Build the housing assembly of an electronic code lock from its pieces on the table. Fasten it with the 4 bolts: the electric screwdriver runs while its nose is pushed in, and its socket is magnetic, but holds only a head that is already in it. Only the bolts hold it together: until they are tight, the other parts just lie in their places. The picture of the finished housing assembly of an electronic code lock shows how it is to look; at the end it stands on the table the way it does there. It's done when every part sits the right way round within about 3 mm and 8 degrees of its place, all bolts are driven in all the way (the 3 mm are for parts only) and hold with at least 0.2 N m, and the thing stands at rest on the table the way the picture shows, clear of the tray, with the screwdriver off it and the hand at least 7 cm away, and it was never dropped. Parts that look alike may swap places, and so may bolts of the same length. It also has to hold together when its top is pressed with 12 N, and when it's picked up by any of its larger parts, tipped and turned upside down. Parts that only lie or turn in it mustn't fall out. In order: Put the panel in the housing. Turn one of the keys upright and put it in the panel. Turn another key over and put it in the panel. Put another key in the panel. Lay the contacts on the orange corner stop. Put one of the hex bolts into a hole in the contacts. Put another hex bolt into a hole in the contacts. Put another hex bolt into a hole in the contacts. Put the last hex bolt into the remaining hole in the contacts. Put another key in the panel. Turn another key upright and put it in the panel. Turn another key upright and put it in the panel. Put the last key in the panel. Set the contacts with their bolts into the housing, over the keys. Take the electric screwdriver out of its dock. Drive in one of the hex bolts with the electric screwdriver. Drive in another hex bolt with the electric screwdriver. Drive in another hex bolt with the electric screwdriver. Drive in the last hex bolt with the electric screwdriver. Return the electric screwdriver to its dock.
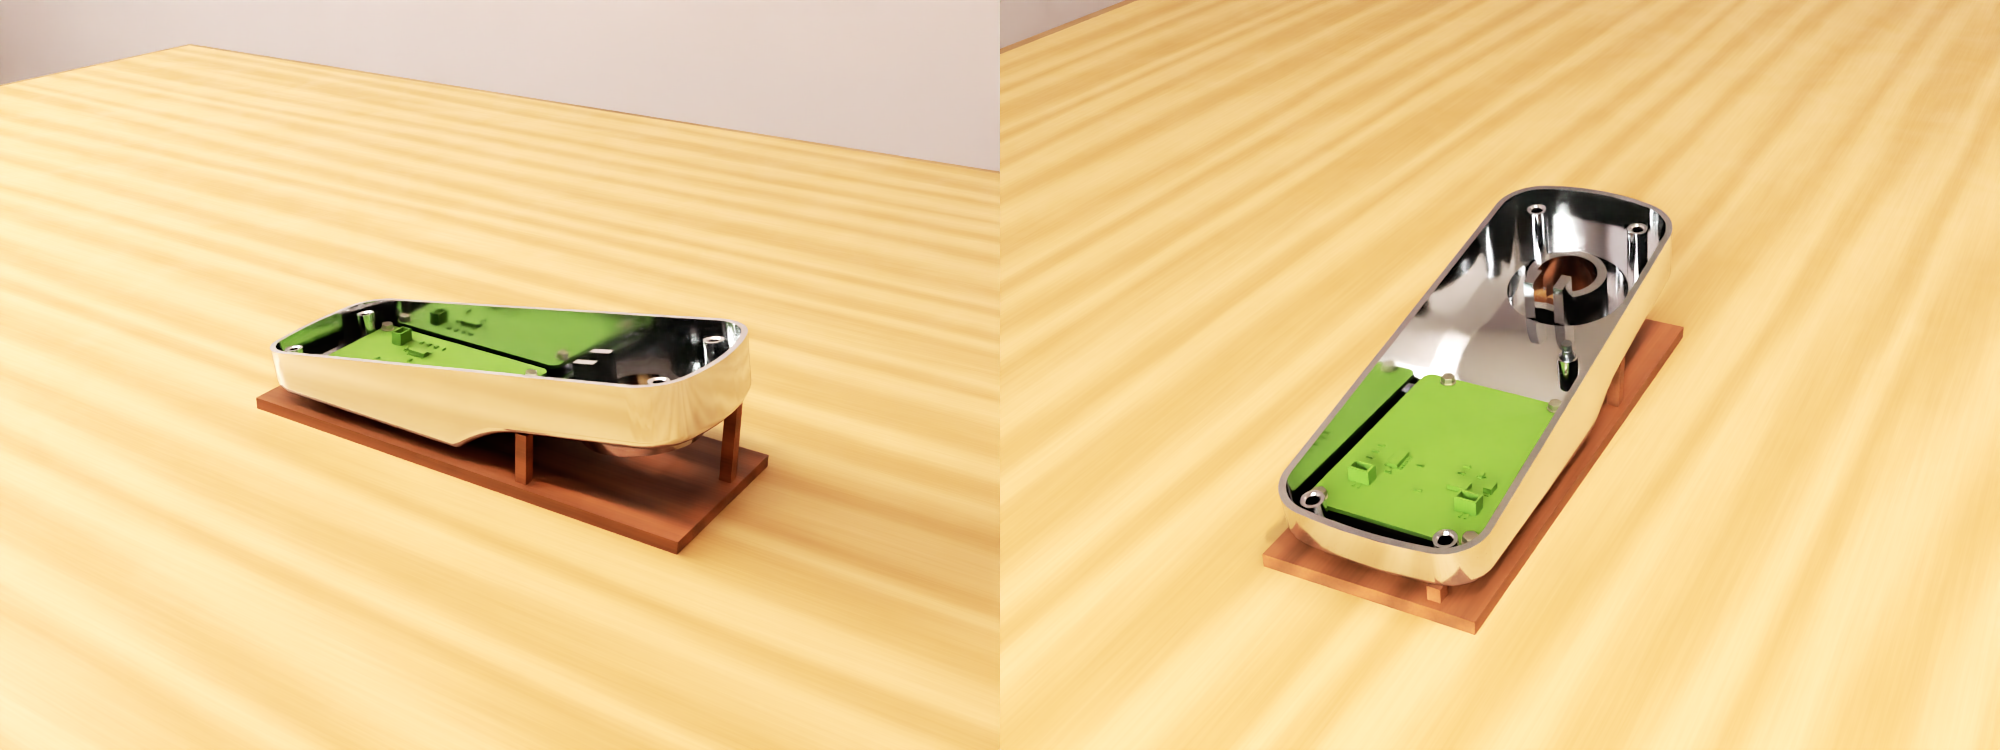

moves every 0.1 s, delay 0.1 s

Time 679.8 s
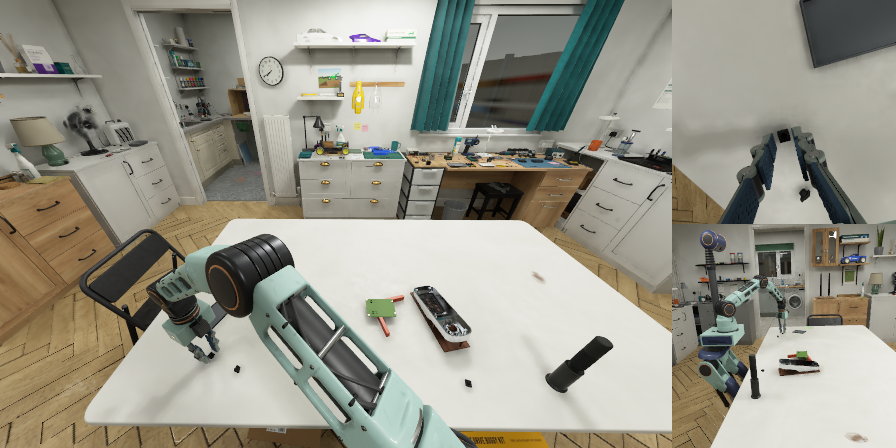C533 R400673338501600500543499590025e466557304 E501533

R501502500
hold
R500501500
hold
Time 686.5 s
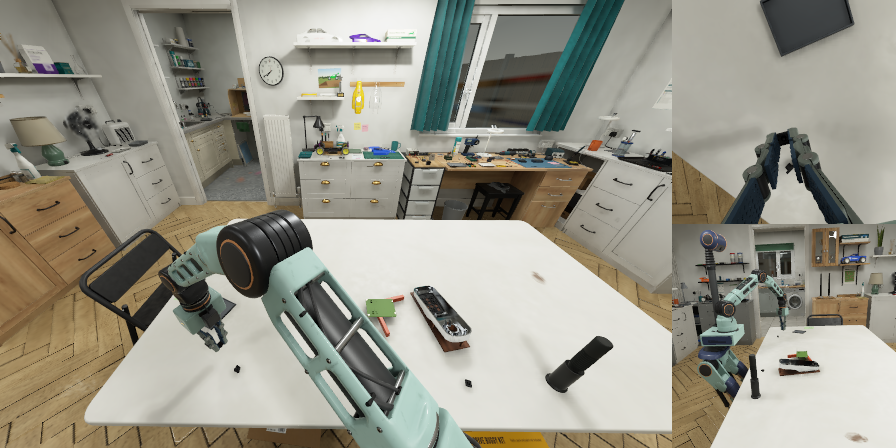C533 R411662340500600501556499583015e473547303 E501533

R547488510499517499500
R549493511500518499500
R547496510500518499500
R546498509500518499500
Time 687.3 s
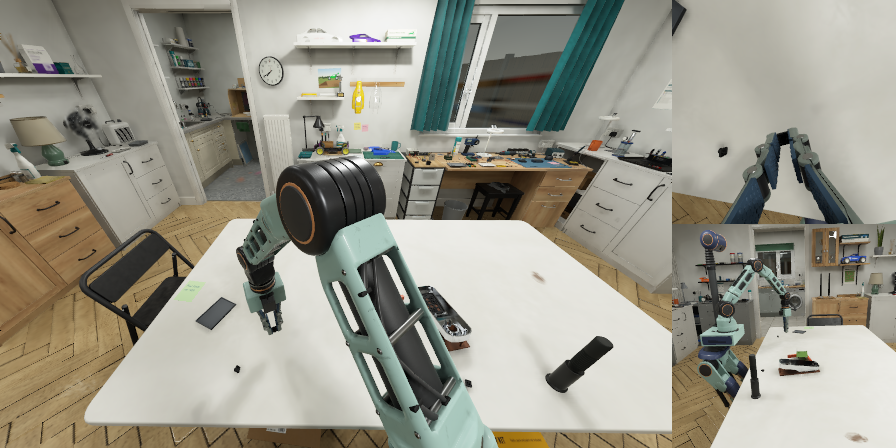C533 R452657348500600500590500543015e494528301 E501533

R549500510500518499500
R549500511500519499500
R548500510500519500500
R549500510500518500500
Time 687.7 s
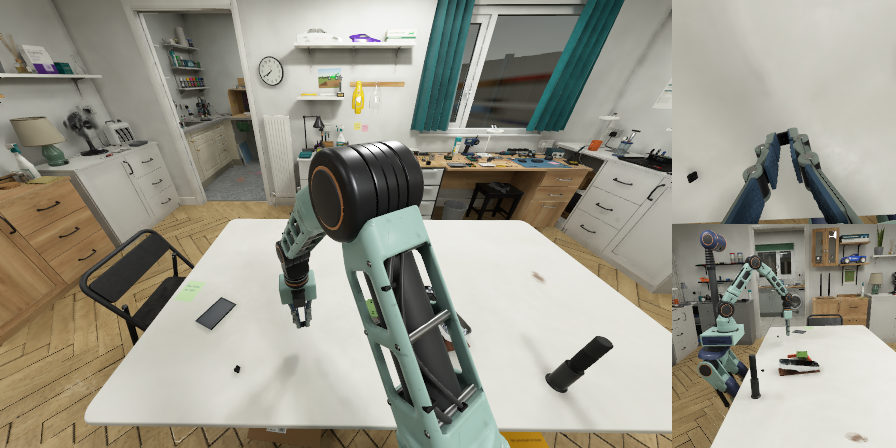C533 R472657353501600500599499516015e502524300 E501533

R551500510500518499500
R550500511500519499500
R549499511500519499500
R550499511500518500500
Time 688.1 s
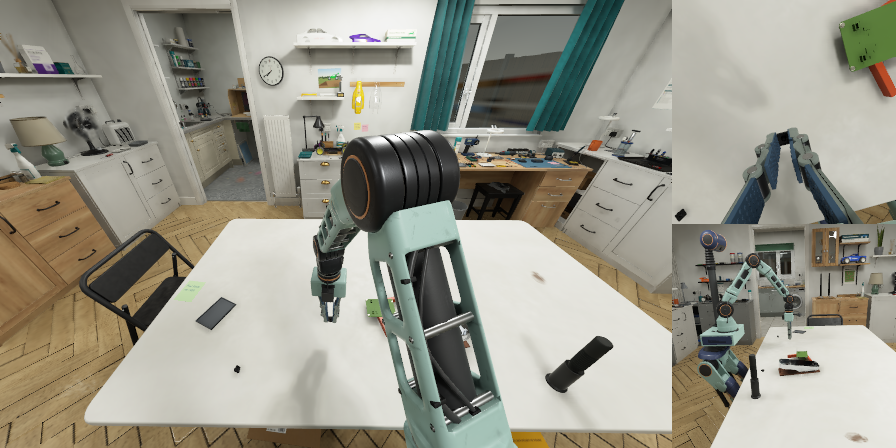C533 R494657357501600500599499488015e510522301 E501533

R548500510500518500500
R548501510500519499500
R547501509500518499500
R548500509500518500500
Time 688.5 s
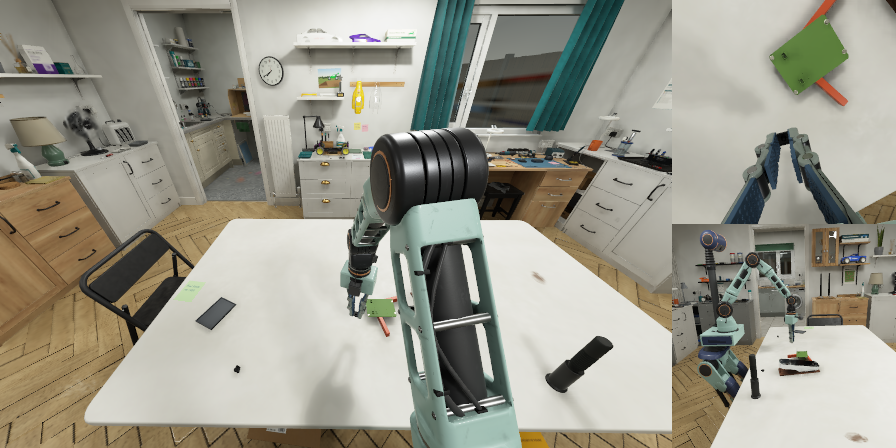C533 R515657361501600499592499461015e518522303 E501533

R548500510500519500500
R548500510500519499500
R549500511501518499500
R551500510501518500500
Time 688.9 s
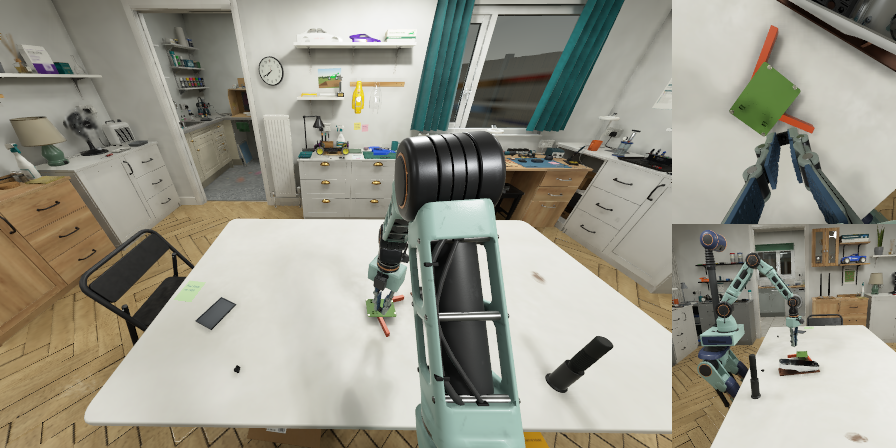C533 R535657365501600499578499437015e524523306 E501533

R551500511501519500500
R550501510500519499500
R548501510500518499500
R545500511501517499500
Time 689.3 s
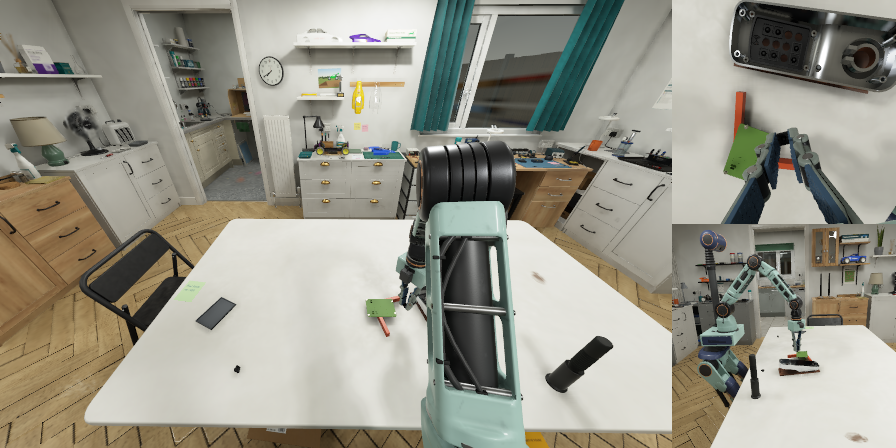C533 R557657370501600499557499418015e532527310 E501533

R544500511501517499500
R545502511500517500500
R545504510500517500500
R543507508501516499500
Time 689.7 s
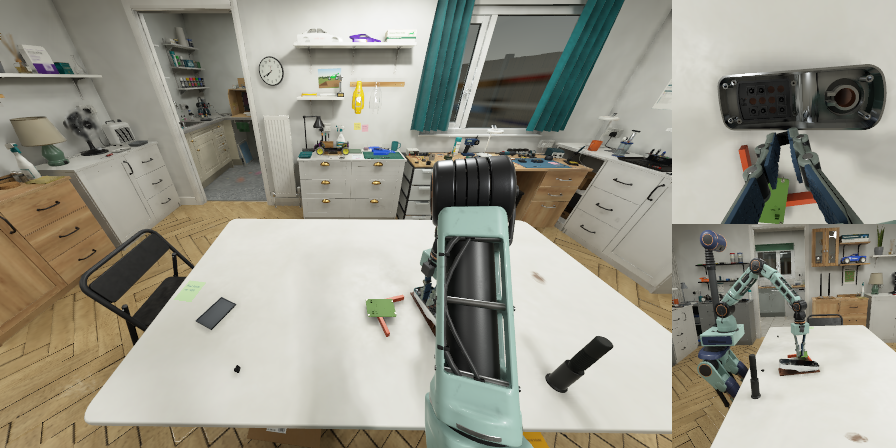C533 R577658375500600499534499406015e540532316 E501533

R533511507501513499500
R520515505501508499500
R510518503
R503519501501501500500
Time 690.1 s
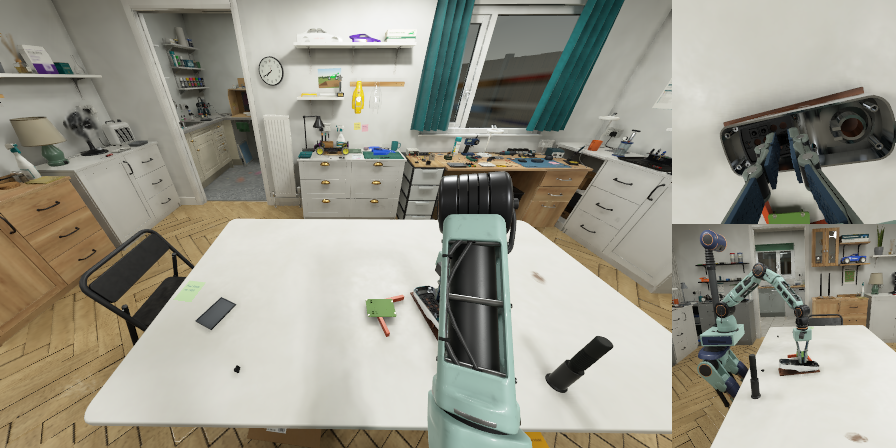C533 R589663377501600499518499402015e546540321 E501533

R500516501
R500511500500500500500
R500505500
hold
